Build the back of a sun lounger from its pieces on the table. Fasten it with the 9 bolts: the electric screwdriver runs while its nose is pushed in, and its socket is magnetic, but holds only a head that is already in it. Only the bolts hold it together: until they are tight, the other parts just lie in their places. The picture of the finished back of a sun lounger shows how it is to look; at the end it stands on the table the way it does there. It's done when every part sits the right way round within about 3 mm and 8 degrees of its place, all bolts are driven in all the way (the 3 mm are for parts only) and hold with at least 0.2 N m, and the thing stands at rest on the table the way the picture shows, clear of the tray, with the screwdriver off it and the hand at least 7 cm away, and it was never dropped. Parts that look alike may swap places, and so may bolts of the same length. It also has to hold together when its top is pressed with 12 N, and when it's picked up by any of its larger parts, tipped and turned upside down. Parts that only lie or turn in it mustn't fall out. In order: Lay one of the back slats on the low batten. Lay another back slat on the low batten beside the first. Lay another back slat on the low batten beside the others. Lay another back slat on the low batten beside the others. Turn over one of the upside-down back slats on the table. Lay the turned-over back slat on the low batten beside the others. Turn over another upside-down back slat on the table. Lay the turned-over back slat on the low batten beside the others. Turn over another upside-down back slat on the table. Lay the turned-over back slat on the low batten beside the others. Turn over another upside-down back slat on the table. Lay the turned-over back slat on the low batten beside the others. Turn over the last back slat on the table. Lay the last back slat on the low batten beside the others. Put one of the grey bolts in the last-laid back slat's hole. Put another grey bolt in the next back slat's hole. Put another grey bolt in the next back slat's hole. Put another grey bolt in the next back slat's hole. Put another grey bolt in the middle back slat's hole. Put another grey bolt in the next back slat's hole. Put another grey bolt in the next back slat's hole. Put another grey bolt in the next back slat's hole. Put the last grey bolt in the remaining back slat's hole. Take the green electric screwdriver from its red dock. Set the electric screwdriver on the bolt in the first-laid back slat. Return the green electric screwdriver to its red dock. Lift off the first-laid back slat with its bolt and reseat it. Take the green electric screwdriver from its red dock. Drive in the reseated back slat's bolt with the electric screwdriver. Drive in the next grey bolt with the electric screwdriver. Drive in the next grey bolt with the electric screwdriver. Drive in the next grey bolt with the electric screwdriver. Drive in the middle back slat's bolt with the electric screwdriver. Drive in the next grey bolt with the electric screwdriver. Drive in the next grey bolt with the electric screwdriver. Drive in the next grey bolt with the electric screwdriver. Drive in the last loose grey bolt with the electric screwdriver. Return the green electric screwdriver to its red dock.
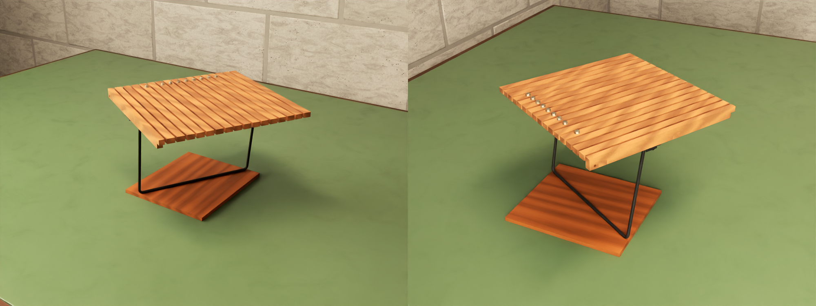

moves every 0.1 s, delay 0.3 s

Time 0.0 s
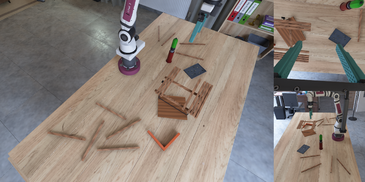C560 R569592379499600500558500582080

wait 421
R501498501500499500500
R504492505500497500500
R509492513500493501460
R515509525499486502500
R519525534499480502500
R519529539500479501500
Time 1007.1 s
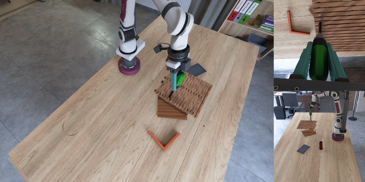C560 R543611320520596480571500571031

hold
hold
hold
hold
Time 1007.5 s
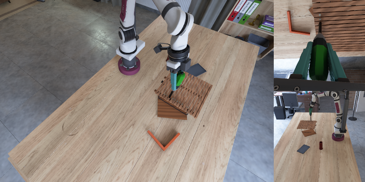C560 R543611320520596480571500571031

hold
hold
hold
hold
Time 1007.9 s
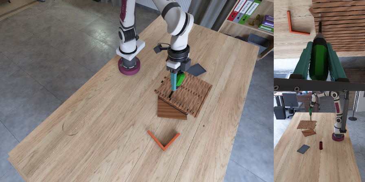C560 R543611320520596480571500571031

hold
hold
hold
hold
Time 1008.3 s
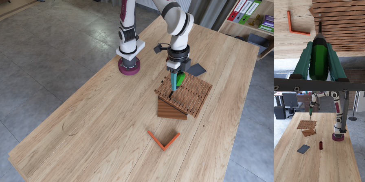C560 R543611320520596480571500571031

hold
hold
hold
hold
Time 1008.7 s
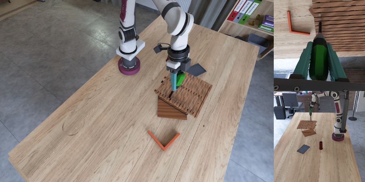C560 R543611320520596480571500571031

hold
hold
R499502500
R499499500
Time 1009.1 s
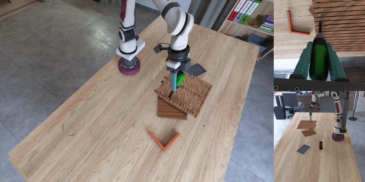C560 R543611320520596480571500571031

R498498498502500498500
R495500495505500496500
R492501492508500493500
R490502490510501491500
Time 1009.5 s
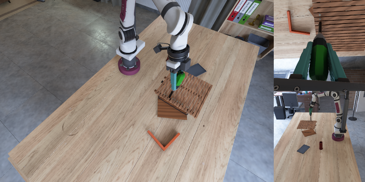C560 R543610320521596480571499571031

R489503489511501490500
R488504489511501490500
R489504489510500490500
R491504490508500491500
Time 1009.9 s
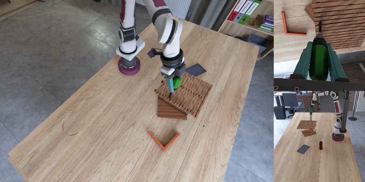C560 R540610317530595489570486570030

R493502492506501493500
R495499494504501495500
R498495497501500498500
R502491502498500502500
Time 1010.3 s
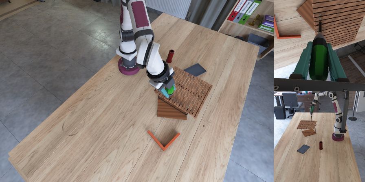C560 R536612313545589505566463566031

R507489505494500506500
R511488507491500509500
R515488507490500511500
R517490507489500512500
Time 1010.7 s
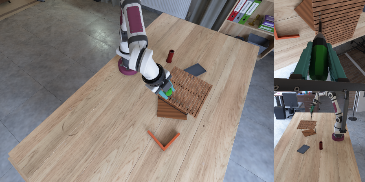C560 R534610311549587508564458564030

R516493507489500511500
R515494508490500510500
R512495506492500508500
R508498504494500505500
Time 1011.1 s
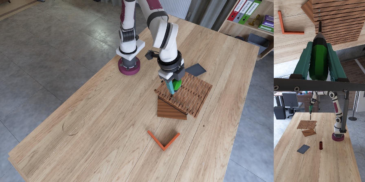C560 R540606314533594494570480569031

R505499502496500503500
R503499501
R501499501
R500499501500500500500
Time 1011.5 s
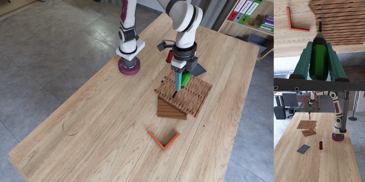C560 R545604316522596483571496570031

hold
hold
hold
hold
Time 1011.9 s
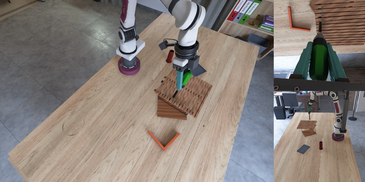C560 R546604317520596480571500570031

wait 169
R501500500
R501503500
R501505501
R500505501
R500504501
R500502501
hold
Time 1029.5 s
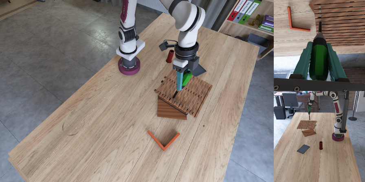C560 R547606317520596480571500570031

R500500500
hold
hold
hold
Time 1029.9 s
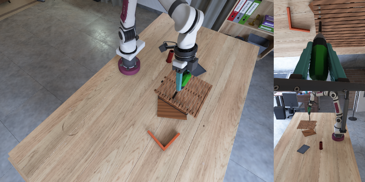C560 R547607317520596480571500570031

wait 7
R500500500
R499502500
R499502500
hold
hold
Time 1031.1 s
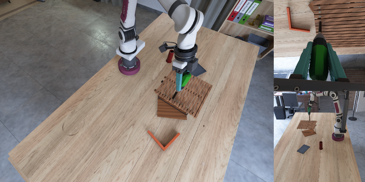C560 R547608317520596480571500570031

hold
hold
hold
hold
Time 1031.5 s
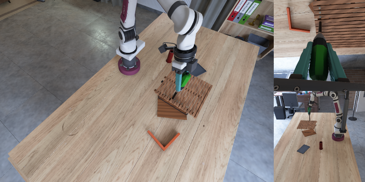C560 R547608317520596480571500570031

hold
hold
hold
hold
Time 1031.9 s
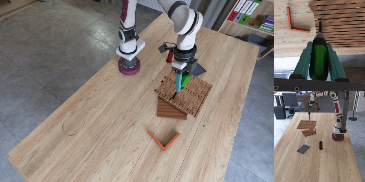C560 R547608317520596480571500570031

hold
hold
R500499501
hold
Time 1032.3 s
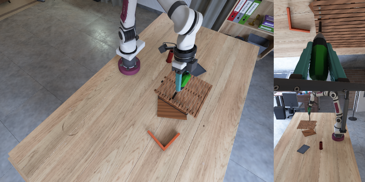C560 R547608317520596480571500570031

R499499501
hold
R499498501
hold
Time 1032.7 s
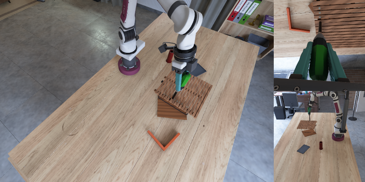C560 R547608318520596480571500570031

R500499500
hold
hold
hold
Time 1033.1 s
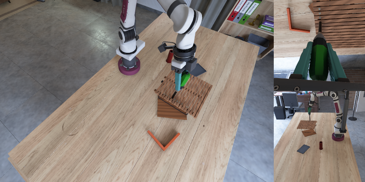C560 R546608318520596480571500570031

hold
hold
hold
hold
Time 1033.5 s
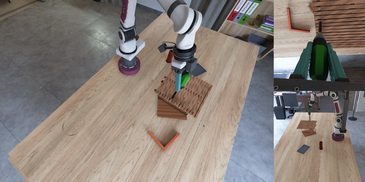C560 R546608318520596480571500570031

hold
hold
hold
hold
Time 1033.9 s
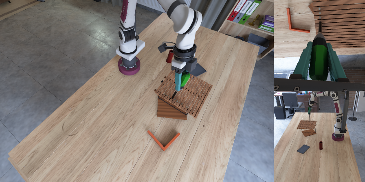C560 R546608318520596480571500570031

hold
hold
hold
hold
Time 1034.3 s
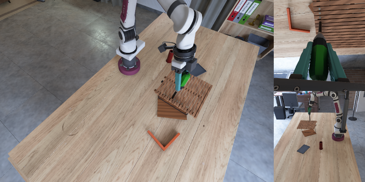C560 R546608318520596480571500570031

hold
hold
hold
hold
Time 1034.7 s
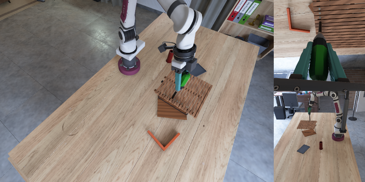C560 R546608318520596480571500570031

hold
hold
hold
hold
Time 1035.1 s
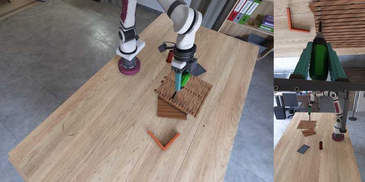C560 R546608318520596480571500570031

hold
hold
hold
hold
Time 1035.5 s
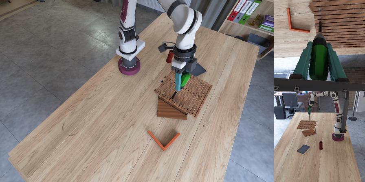C560 R546608318520596480571500570031

hold
hold
hold
hold
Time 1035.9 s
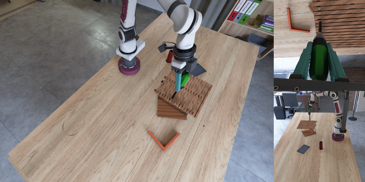C560 R546608318520596480571500570031

hold
hold
hold
hold
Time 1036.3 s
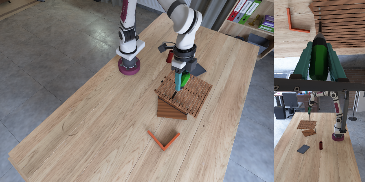C560 R546608318520596480571500570031

hold
hold
hold
hold
